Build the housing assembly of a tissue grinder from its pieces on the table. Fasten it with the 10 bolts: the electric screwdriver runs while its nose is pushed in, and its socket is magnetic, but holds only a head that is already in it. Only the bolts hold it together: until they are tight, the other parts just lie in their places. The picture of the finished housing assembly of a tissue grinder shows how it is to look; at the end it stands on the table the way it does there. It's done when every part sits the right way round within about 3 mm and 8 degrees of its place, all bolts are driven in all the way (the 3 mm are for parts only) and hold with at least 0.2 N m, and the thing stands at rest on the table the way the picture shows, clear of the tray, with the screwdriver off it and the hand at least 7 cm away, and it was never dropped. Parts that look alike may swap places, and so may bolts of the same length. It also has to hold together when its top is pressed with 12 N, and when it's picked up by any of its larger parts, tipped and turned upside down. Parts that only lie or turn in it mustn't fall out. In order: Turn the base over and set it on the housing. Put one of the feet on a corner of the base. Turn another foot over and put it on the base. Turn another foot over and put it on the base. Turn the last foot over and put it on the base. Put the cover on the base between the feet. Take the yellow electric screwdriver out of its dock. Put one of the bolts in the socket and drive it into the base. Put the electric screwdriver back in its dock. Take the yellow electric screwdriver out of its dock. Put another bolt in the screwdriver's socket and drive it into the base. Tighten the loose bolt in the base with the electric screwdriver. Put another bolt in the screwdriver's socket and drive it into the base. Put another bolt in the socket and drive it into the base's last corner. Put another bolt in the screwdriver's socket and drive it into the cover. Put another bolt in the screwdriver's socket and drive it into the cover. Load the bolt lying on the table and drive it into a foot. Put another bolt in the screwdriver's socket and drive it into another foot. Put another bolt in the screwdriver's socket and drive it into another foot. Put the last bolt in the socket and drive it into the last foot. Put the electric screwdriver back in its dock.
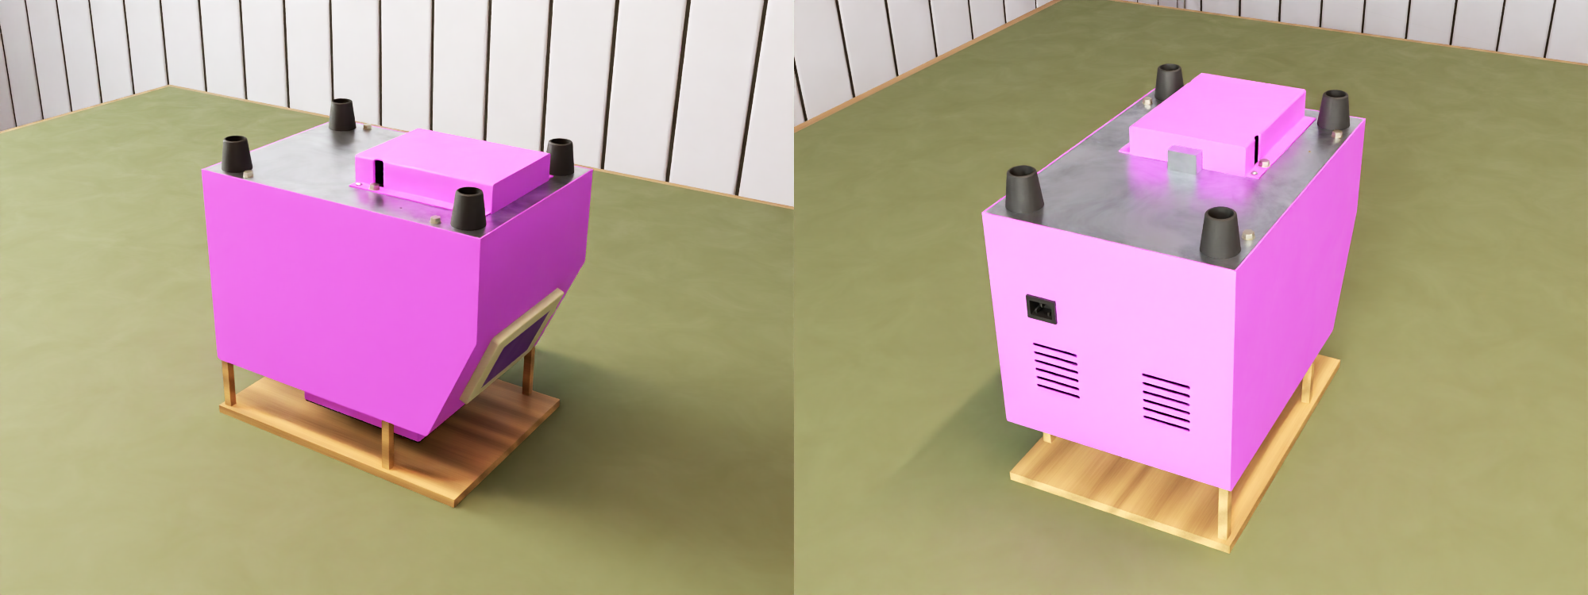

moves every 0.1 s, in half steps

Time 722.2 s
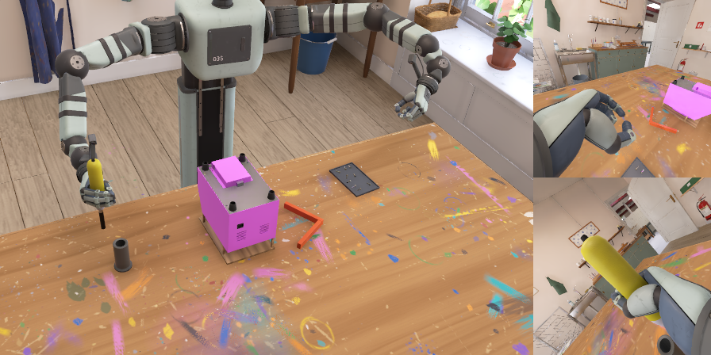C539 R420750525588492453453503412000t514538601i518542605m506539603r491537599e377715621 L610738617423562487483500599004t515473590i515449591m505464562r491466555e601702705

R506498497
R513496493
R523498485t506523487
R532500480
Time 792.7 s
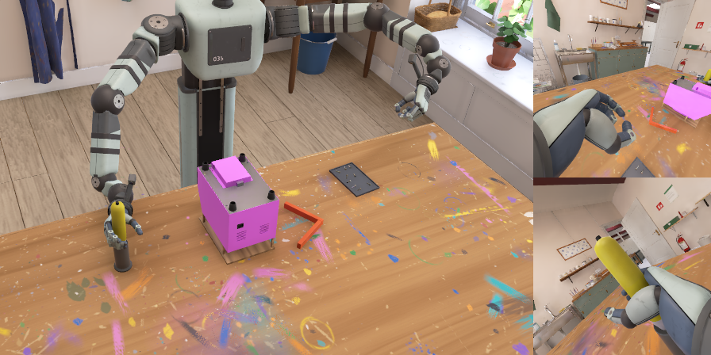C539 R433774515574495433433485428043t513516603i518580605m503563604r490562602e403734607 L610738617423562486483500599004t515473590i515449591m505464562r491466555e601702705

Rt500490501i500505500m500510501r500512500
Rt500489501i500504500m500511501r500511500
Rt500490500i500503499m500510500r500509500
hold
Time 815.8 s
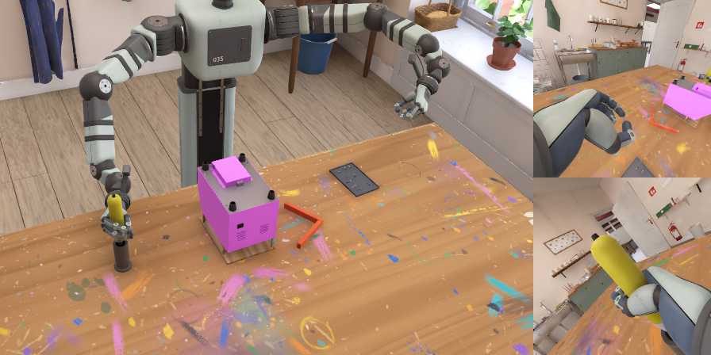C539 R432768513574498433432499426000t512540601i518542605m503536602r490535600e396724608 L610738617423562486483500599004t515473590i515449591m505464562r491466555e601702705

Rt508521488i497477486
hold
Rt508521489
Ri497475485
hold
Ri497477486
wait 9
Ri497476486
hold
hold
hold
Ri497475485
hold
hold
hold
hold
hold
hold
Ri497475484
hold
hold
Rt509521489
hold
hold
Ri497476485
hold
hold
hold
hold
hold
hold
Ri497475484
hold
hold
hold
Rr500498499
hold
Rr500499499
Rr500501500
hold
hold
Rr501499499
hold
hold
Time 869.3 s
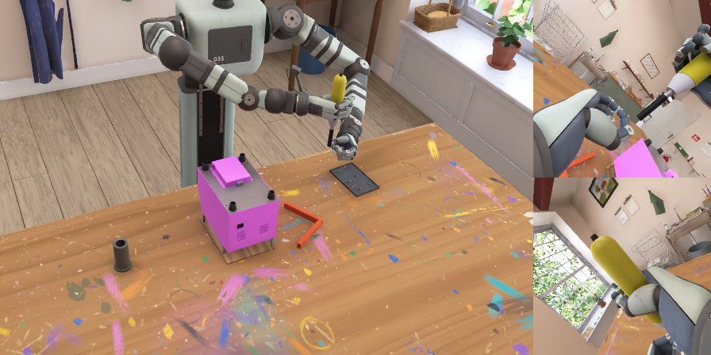C539 R570712591588497548548500412000t511543599i518541604m503537603r491538600e451693606 L562751587421479442441500581000t515466590i516455591m506463553r491464547e592751704

R507498509
R513500513
R513500513
R509500511
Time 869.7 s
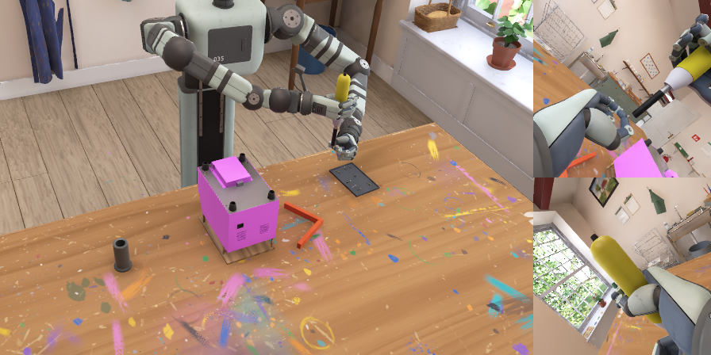C539 R573713593588497548548500412000t511543599i518541604m503537603r491538600e454694607 L562751587421479442441500581000t515466590i516455591m506463553r491464547e592751704

R503498506
R498498504
hold
hold
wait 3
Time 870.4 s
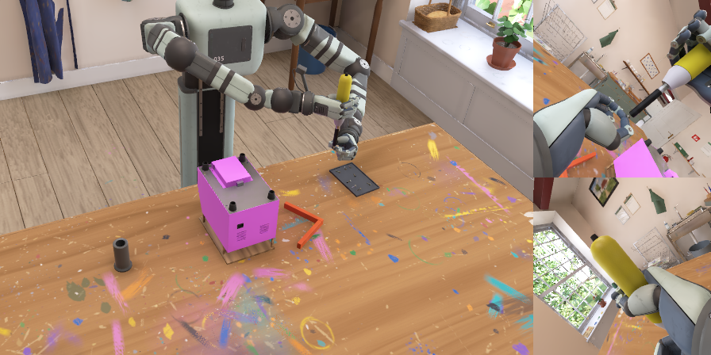C539 R574713594588497548548500412000t511543599i518541604m503537603r491538600e455694607 L562751587421479442441500581000t515466590i516455591m506463553r491464547e592751704

Re506498503
hold
hold
hold
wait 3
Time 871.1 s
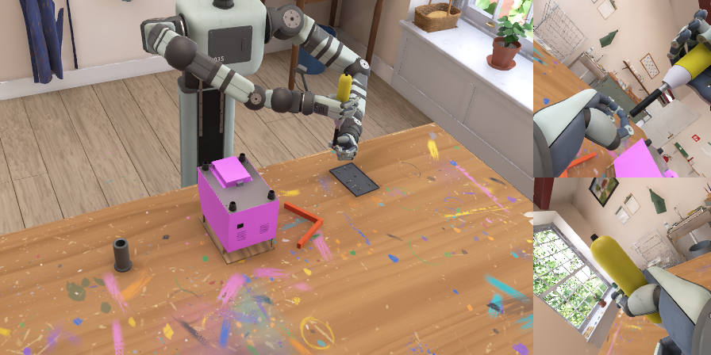C539 R574713594588497548548500412000t511543599i518541604m503537603r491538600e455693608 L562751587421479442441500581000t515466590i516455591m506463553r491464547e592751704

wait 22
Lt501496498
hold
hold
hold
hold
R496498502
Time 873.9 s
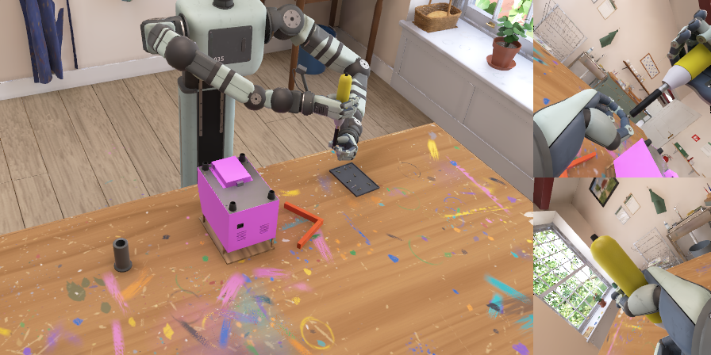C539 R573713594588497548548500412000t511543599i518541604m503537603r491538600e455693607 L562751587421479442441500581000t515466590i516455591m506463553r491464547e592751704

R496500502
hold
R496500502
hold
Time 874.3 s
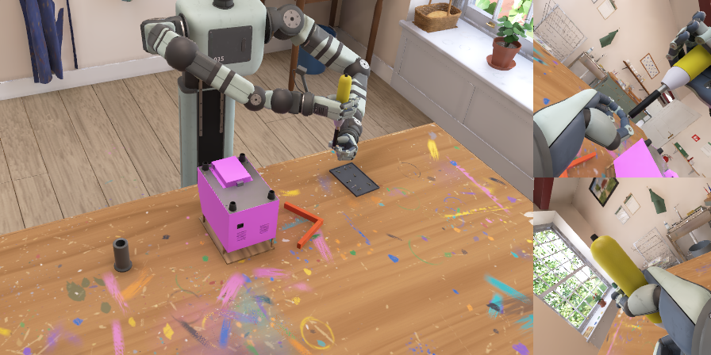C539 R573714594588497548548500412000t511543599i518541604m503537603r491538600e455694607 L562751587421479442441500581000t515466590i516455591m506463553r491464547e592751704

R496500502
hold
hold
R496498502
hold
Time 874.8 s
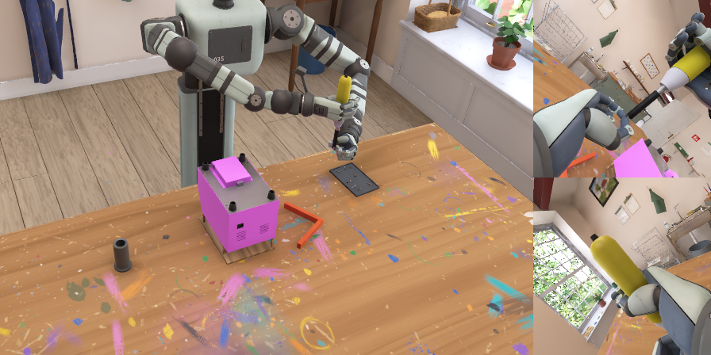C539 R573714594588497548548500412000t511543599i518541604m503537603r491538600e455694607 L562751587421479442441500581000t515466590i516455591m506463553r491464547e592751704

hold
hold
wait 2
Re508496503
hold
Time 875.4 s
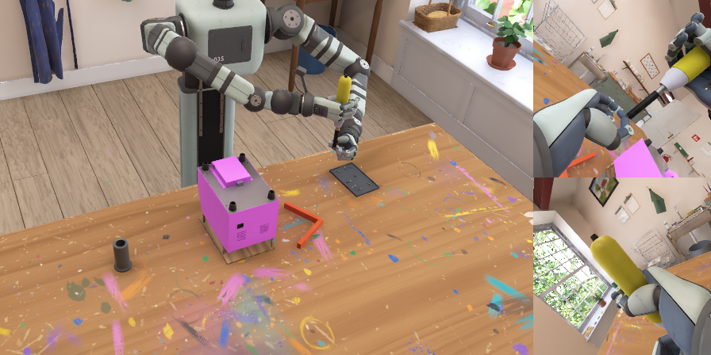C539 R573714594588497548548500412000t511543599i518541604m503537603r491538600e456694608 L562751587421479442441500581000t515466590i516455591m506463553r491464547e592751704

hold
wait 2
R496498500
hold
R496498502
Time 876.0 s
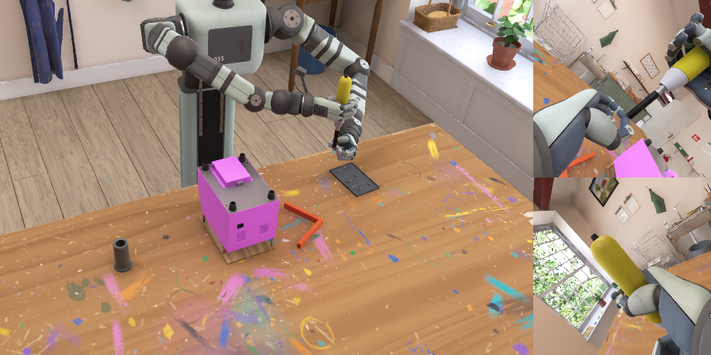C539 R573714593588497548548500412000t511543599i518541604m503537603r491538600e456693608 L562751587421479442441500581000t516466590i516455591m506463553r491464547e592751704

hold
R496498502
hold
R496494502
R496492502
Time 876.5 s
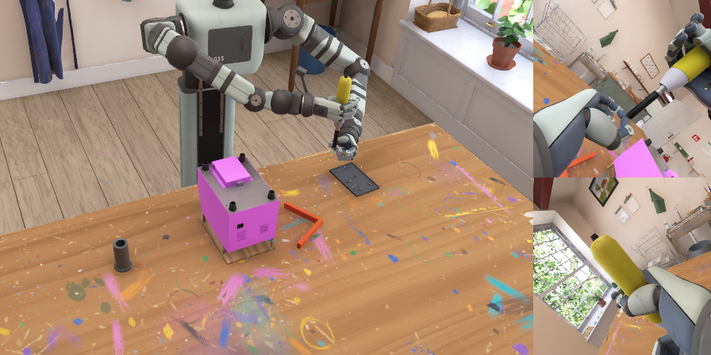C539 R573714594588497548548500412000t511543599i518541604m503537603r491538600e456693608 L562751587421479442441500581000t516466590i516455591m506463553r491464547e592751704

R496488502
hold
R496490502
hold
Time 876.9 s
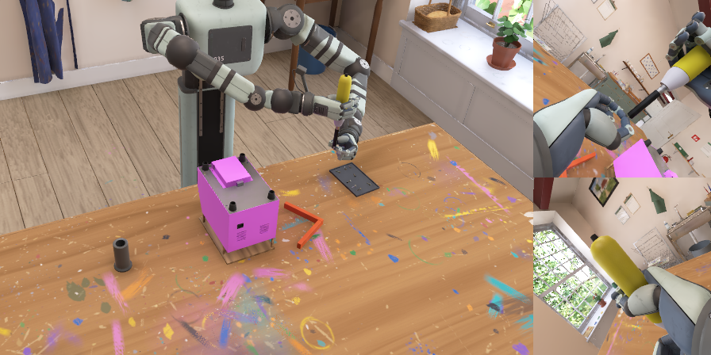C539 R573713594588497548548500412000t511543599i518541604m503537603r491538600e456693608 L562751587421479442441500581000t516466590i516455591m506463553r491464547e592751704

Lt499495498
hold
hold
hold
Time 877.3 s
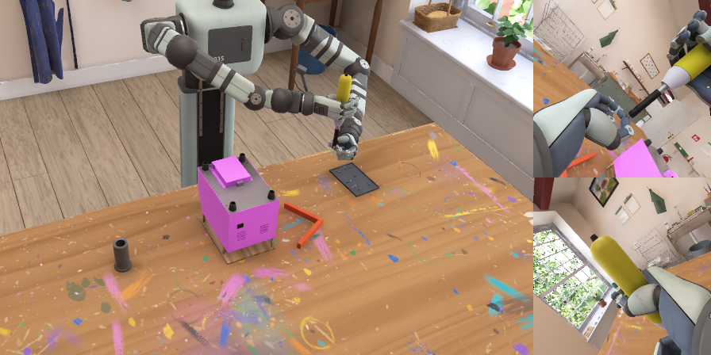C539 R573713594588497548548500412000t511543599i518541604m503537603r491538600e456693608 L562751587421479442441500581000t515466590i516455591m506463553r491464547e592751704

Re506496503
hold
hold
hold
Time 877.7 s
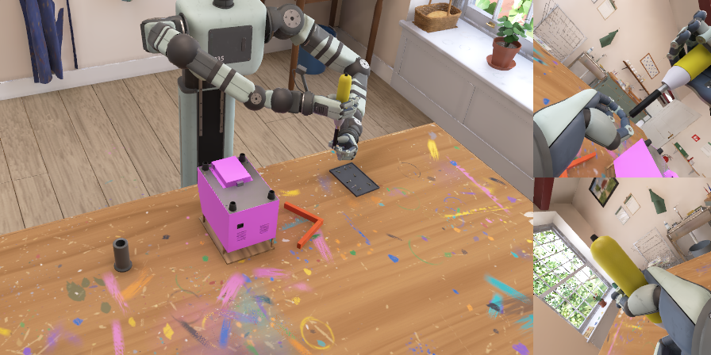C539 R573713594588497548548500412000t511543599i518541604m503537603r491538600e456692608 L562751587421479442441500581000t515466590i516455591m506463553r491464547e592751704

hold
Lt500495497
hold
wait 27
Lt500496497
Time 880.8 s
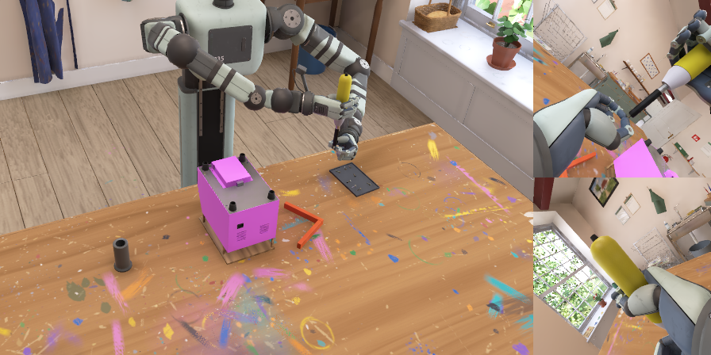C539 R573713594588497548548500412000t511543599i518541604m503537603r491538600e456692608 L562751587421479442441500581000t515466590i516455591m506463553r491464547e592751704

Lt500498499i500502499
Lt500501500i500499500
hold
Lt500501500i500499500
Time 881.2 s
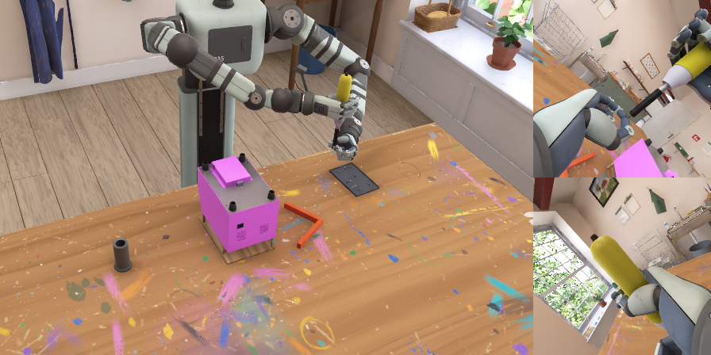C539 R573713594588497548548500412000t511543599i518541604m503537603r491538600e456692608 L562751587421479442441500581000t515467590i516454591m506463553r491464547e592751704

Lt500503500i500497500m500501503r500501502
Lt500507500i499493500m500500505r500502505
Lm500501506r500502505
Lt499504500m500500505r500501505
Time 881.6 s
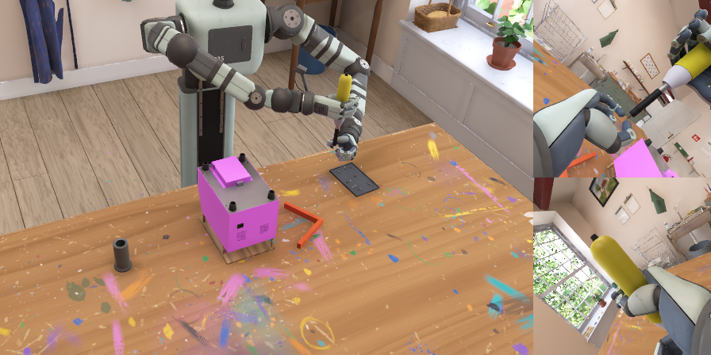C539 R573713594588497548548500412000t511543599i518541604m503537603r491538600e456692608 L562751587421479442441500581004t515473590i515448591m506464559r491466552e592751704

Lm500500504r500501504
hold
Lr500500502
hold
L498498502
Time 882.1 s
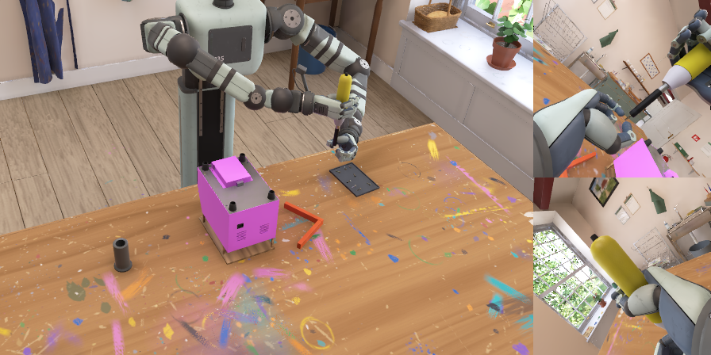C539 R573713594588497548548500412000t511543599i518541604m503537603r491538600e456692608 L562751587421479442441500581006t514474590i515447591m506463562r491466555e592751704

L498498504
L507500509
L515502512
L518504514
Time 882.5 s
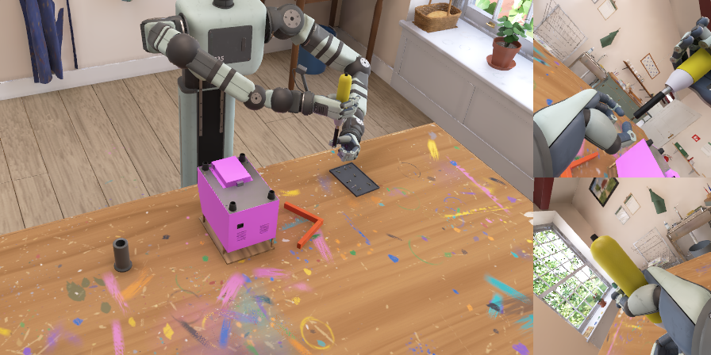C539 R573713594588497548548500412000t511543599i518541604m503537603r491538600e456692608 L565752589421479442441500581006t514474590i515447591m506463562r491466556e593750706

L514502515
L507500509
L500498504
R496496500
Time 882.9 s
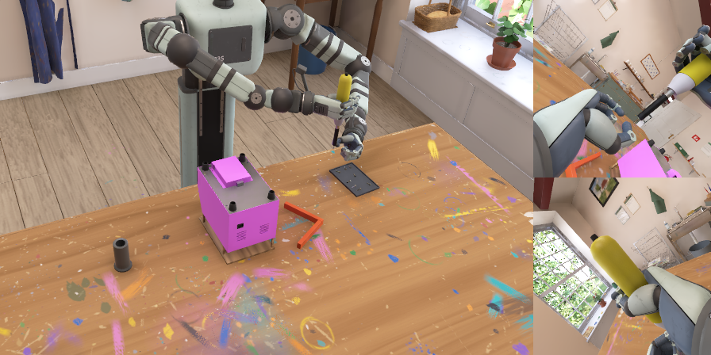C539 R573713594588497548548500412000t511543599i518541604m503537603r491538600e456692608 L567752590421479442441500581006t514474590i515447591m506463562r491466556e593750707

hold
hold
hold
hold
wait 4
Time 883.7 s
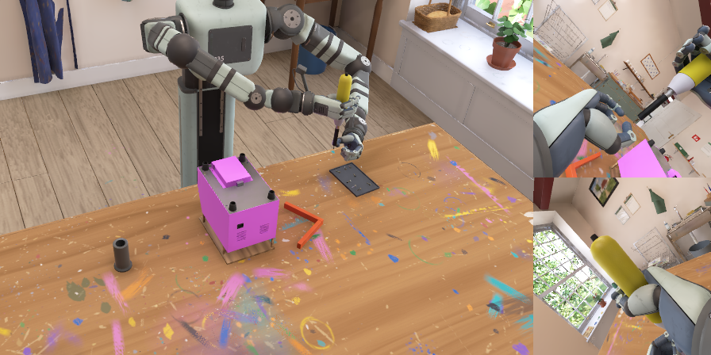C539 R574713594588497548548500412000t511543599i518541604m503537603r491538600e456692608 L567752590421479442441500581006t514474590i515447591m506463562r491466556e593750707

hold
hold
hold
hold
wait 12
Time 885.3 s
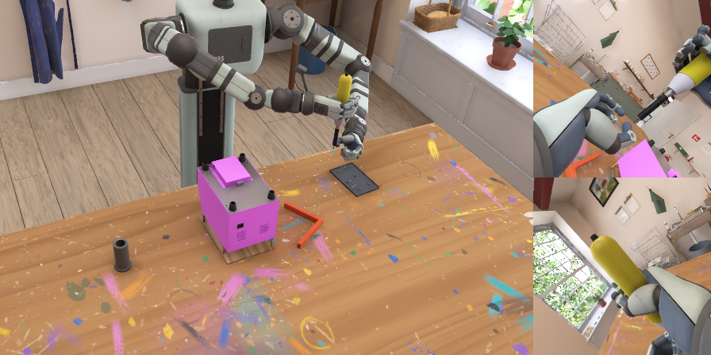C539 R574713594588497548548500412000t511543599i518541604m503537603r491538600e456692608 L567752590421479442441500581006t514474590i515447591m506463562r491466556e593750707

hold
hold
hold
hold
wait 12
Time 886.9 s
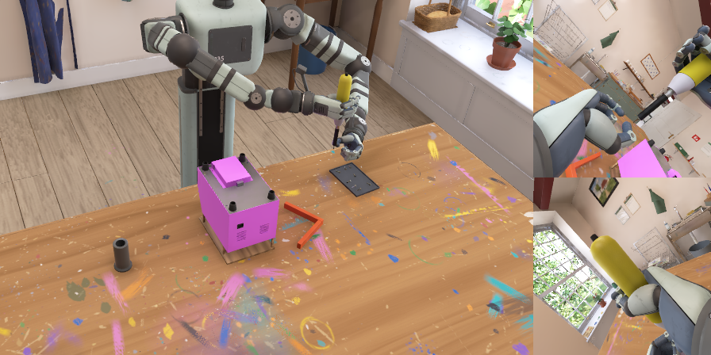C539 R574713594588497548548500412000t511543599i518541604m503537603r491538600e456692608 L567752590421479442441500581006t514474590i515447591m506463562r491466556e593750707

hold
hold
hold
hold
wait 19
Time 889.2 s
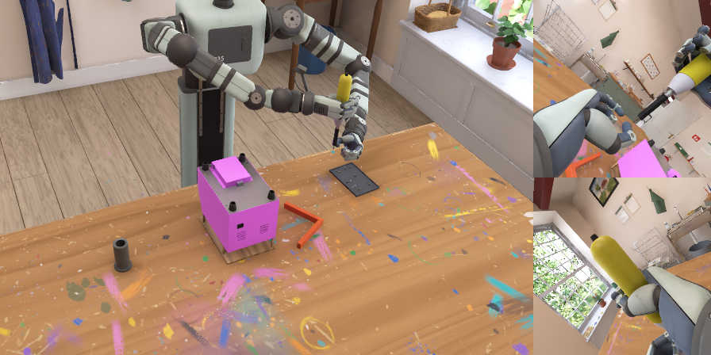C539 R574713594588497548548500412000t511543599i518541604m503537603r491538600e456692608 L567752590421479442441500581006t514474590i515447591m506463562r491466556e593750707

hold
hold
hold
hold
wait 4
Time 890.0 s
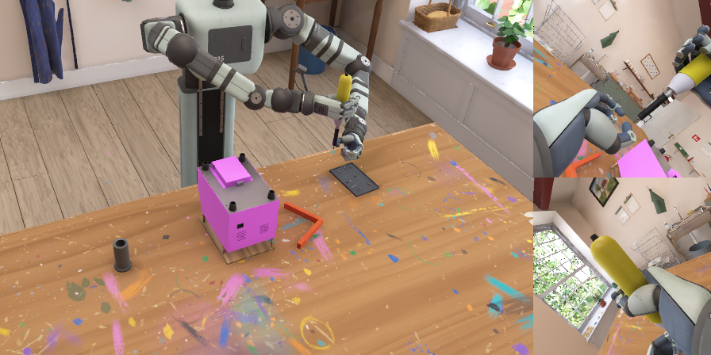C539 R574713594588497548548500412000t511543599i518541604m503537603r491538600e456692608 L567752590421479442441500581006t514474590i515447591m506463562r491466556e593750707

hold
hold
hold
hold
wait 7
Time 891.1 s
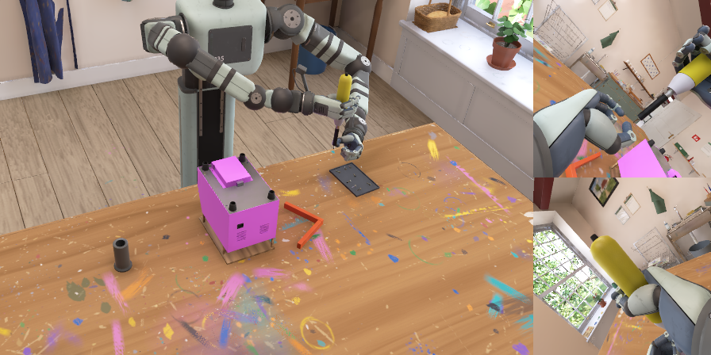C539 R574713594588497548548500412000t511543599i518541604m503537603r491538600e456692608 L567752590421479442441500581006t514474590i515447591m506463562r491466556e593750707

Rt506522486
hold
hold
hold
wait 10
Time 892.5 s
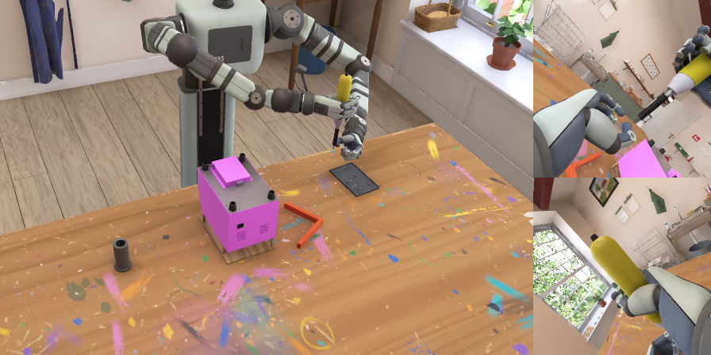C539 R574713594588497548548500412000t511543599i518541604m503537603r491538600e456692608 L567752590421479442441500581006t514474590i515447591m506463562r491466556e593750707

hold
hold
hold
hold
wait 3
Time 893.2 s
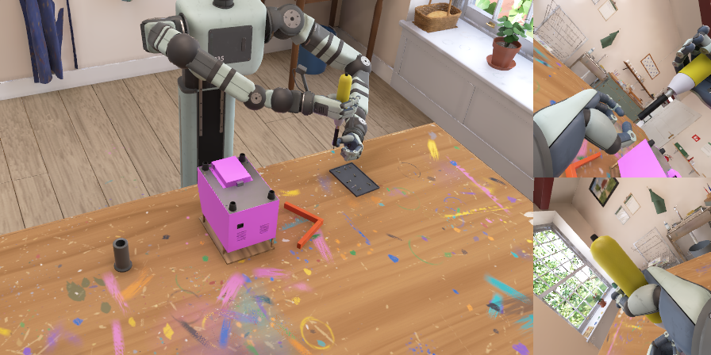C539 R574713594588497548548500412000t511543599i518541604m503537603r491538600e456692608 L567752590421479442441500581006t514474590i515447591m506463562r491466556e593750707

hold
hold
hold
hold
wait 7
